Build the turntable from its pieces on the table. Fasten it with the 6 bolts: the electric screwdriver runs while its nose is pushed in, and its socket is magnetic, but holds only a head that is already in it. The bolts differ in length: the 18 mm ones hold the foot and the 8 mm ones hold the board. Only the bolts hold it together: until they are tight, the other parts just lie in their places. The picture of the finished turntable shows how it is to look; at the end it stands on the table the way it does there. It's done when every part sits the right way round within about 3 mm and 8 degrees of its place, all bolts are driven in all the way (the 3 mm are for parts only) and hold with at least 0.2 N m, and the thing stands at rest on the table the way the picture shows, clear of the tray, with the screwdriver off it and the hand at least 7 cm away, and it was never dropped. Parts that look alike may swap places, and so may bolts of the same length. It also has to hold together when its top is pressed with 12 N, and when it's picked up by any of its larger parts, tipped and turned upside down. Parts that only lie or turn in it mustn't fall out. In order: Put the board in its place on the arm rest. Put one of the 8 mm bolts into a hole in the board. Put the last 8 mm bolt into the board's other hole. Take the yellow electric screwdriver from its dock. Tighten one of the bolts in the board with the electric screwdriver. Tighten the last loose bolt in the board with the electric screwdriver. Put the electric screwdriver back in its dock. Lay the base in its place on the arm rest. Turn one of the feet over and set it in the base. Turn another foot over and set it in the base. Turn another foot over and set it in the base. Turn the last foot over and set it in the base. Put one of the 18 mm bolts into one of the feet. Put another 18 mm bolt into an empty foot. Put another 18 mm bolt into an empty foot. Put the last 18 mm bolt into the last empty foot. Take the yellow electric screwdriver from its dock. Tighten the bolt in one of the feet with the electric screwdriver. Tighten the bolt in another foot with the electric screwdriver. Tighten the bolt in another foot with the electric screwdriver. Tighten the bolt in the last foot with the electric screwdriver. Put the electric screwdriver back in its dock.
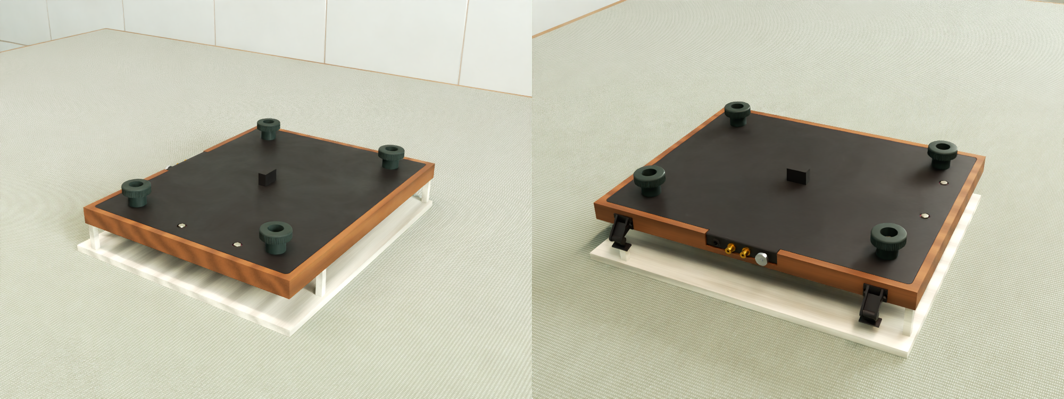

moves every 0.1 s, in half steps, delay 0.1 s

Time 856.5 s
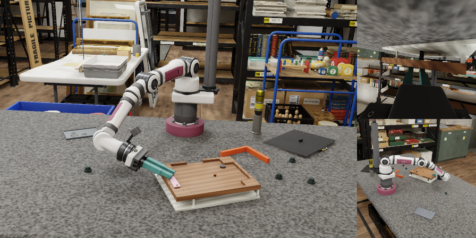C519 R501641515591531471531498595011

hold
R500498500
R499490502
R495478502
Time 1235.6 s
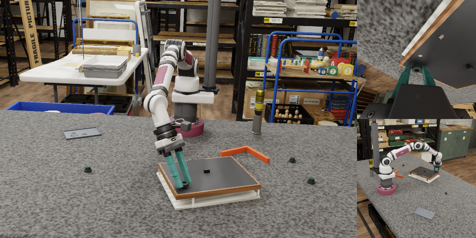C519 R509640498538586466568500574028

hold
R500500500500500500495
hold
R500500500500500500495
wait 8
R500498500500502500500
R498494499
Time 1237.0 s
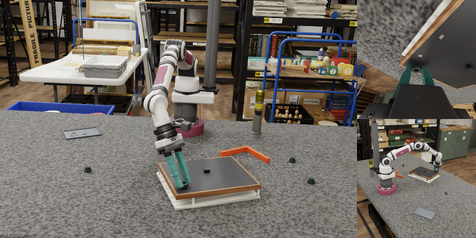C519 R509640498538586466568500574024

R496494499500502500500
R496496499
hold
hold
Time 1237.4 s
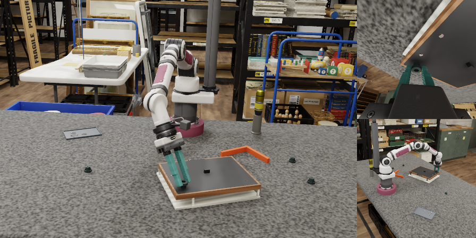C519 R508639498537586465569500573024

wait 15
R502502501502500501500
hold
R500504500502500501500
R500504500
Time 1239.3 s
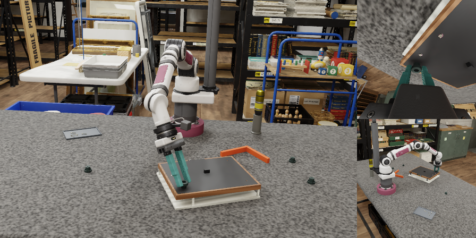C519 R509639498537586466569499573024

hold
hold
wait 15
R500500500500500500514
hold
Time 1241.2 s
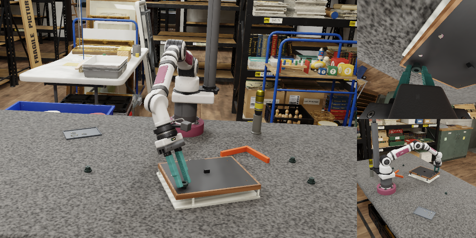C519 R509639498537587466569499573024

hold
hold
hold
R500492500
R500480500
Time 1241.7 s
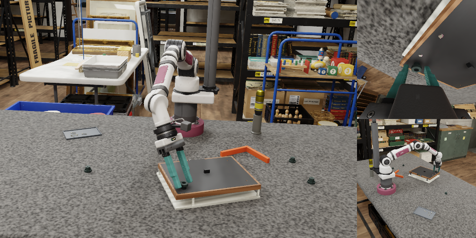C519 R509639498537587466569499573038

R500474500
R500474500
R500482500
hold
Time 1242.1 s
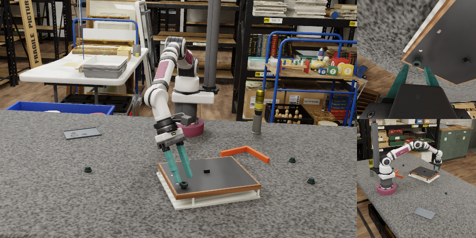C519 R509634498537587466569499573038

R500498500
hold
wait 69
R497500503501500503500
R481498512505498510500
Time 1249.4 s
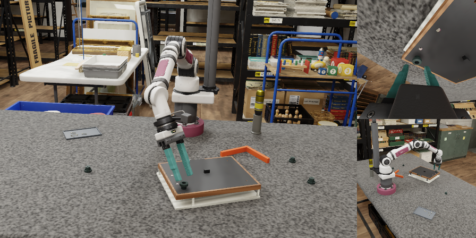C519 R509633498537587466569499573038

R464498521508496518500
R447496531512496524500
R435496537516494530500
R431496542518494532500
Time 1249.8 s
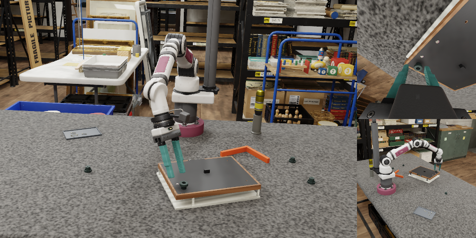C519 R501633502527592472567503574038

R430496544517494534500
R432498545519492535500
R435500542520494531500
R442502534517494528500
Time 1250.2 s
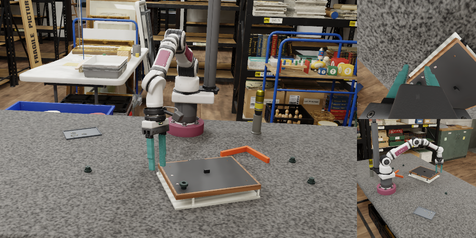C519 R486631512505599484561510578038

R446502531516494525500
R440502533517494528500
R435502537518494531500
R431504540520494531500
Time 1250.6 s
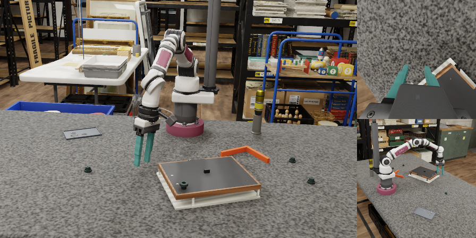C519 R472631519486599495556512582038

R431506542522494532500
R432506543524494533500
R432508545524494533500
R428510543522494532500
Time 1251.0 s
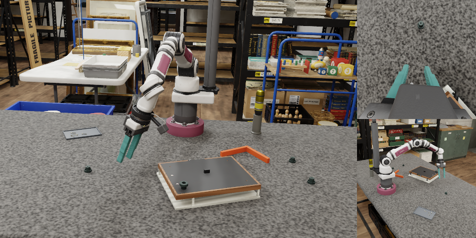C519 R457632527464593509549511587038

R426512543522494532500
R428512543525494531500
R431514542525494531500
R434518539523496530500
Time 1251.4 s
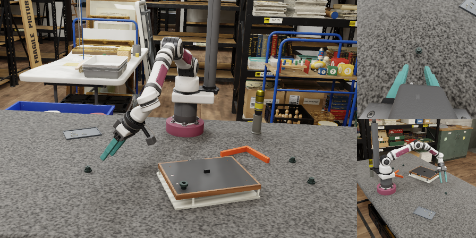C519 R442633537444580521543506590038

R442524536519496524500
R459530523511498515500
R476530512506498507500
R490518505
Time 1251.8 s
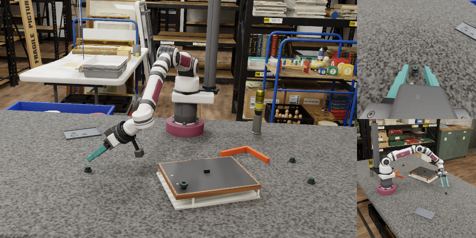C519 R430638543431566529540501592038

R497506501
hold
hold
hold
hold
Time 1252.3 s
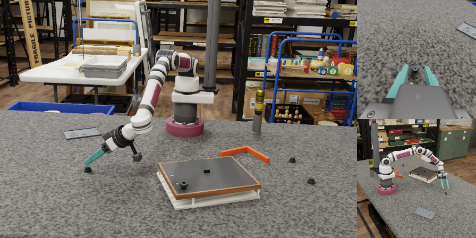C519 R428640544430566529540501592038

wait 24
R496508500
R491522501
R489530500
R491530501
R494522500
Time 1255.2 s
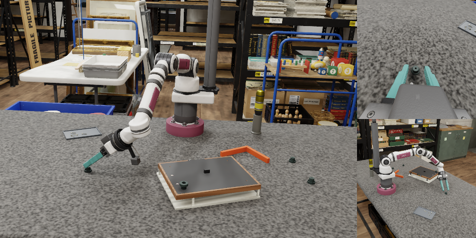C519 R427644544431565530540501592038

R496516500
R496512500
R495510502
R495508502
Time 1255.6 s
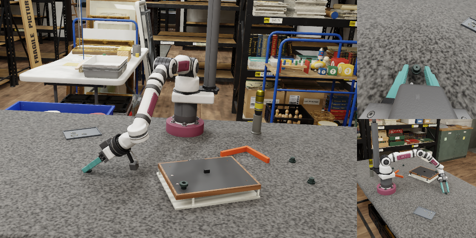C519 R426648544430565530540501592038

hold
hold
R501498498500500500495
hold
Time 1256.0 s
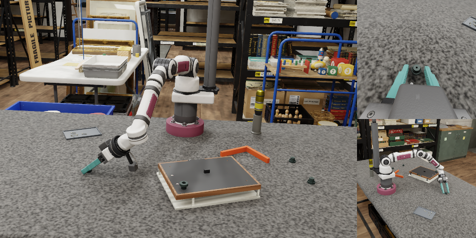C519 R425649544430566530540501592038

R500500500
R499500502500500500495
R500500500500500500495
R500500500499500502495
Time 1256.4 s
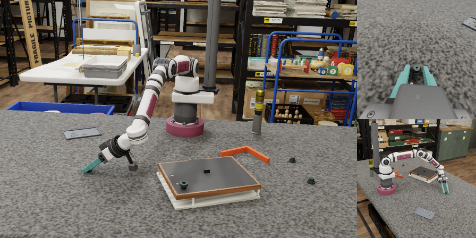C519 R425649544430565530540501592028

R500500500500500500495
R500500500500500500495
hold
R500500500500500500495
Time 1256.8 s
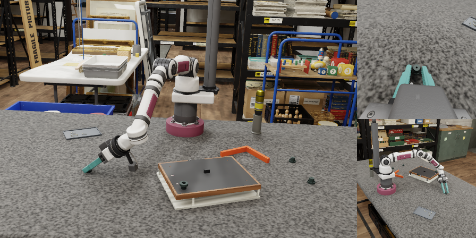C519 R425649544430565529540501592025

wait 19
R502486501
R502466501499500497500
R509462499496500488500
R516470497492502476500
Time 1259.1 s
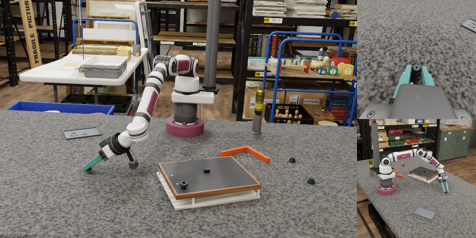C519 R425646544431566529539501592025

R522480498491502469500
R525490497489500466500
R526496495488500463500
R526498495488500463500
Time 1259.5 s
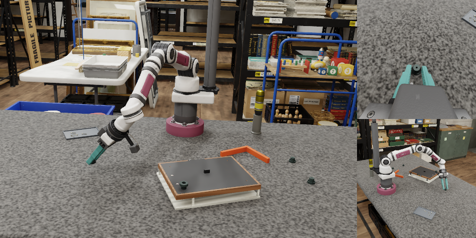C519 R429641544446580524540499592025

R526498493486500463500
R526498493486498463500
R526498495488498465500
R527498495488500465500
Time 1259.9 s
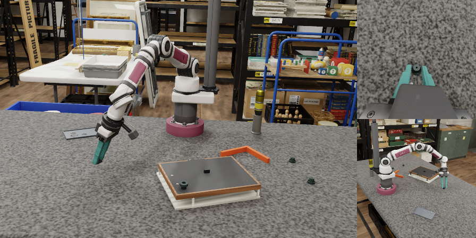C519 R435642543469594516538497592025

R527500495488500465500
R525500497488498465500
R526500495486498465500
R524500494486500465500
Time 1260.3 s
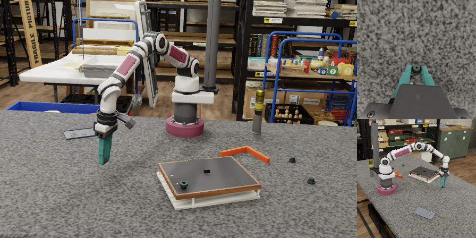C519 R441642542493600507537496593025

R524500494486500465500
R526502495486500465500
R526500495486500465500
R526498495488498465500
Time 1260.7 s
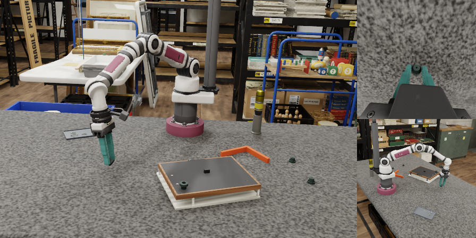C519 R446643541519598497535496593025

R526500495488498465500
R526502495486500465500
R525502497485500466500
R525502497485500466500
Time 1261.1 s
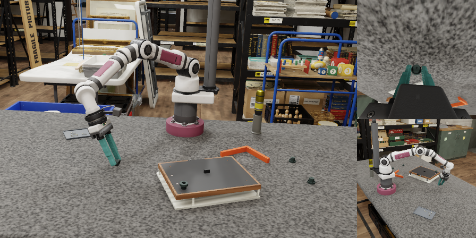C519 R452643539544589488533496594025

R525502497486500465500
R523502496486500465500
R524504494485500466500
R523504496485500466500
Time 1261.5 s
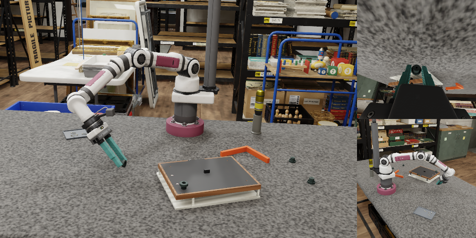C519 R459644538565573480532497595025

R519518496488500474500
R509536499494500487500
R504536500498500495500
R500526500
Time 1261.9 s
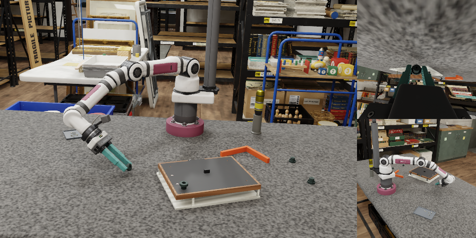C519 R463648538577559475531499595025

R499514502
hold
hold
hold
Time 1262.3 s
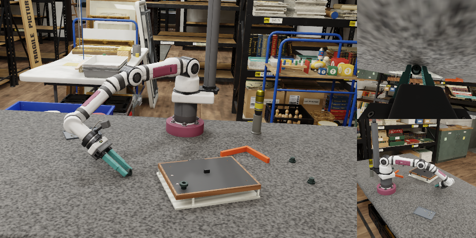C519 R463652538578558475531499595025

hold
R500500500500500500514
R500500500500500500511
hold
hold
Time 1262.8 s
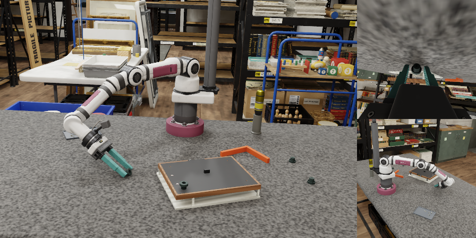C519 R463652538577558475531499595039

hold
R501502498503500510500
R501502498507500522500
R500502500512500530500
